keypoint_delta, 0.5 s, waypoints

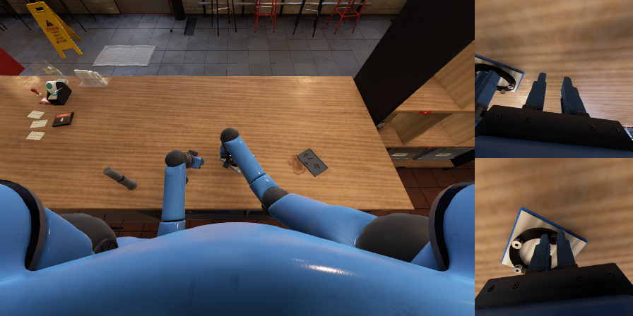R -33 807 409, 0 100 0, -100 0 0, 15. L -195 771 390, 16 89 43, -94 0 34, 28. Base. Head 0 62. Camera 846, 0 88 47, 100 0 0

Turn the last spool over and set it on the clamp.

R500502500511500500489500500 L500500500500499499500499500 B500500500 E500500
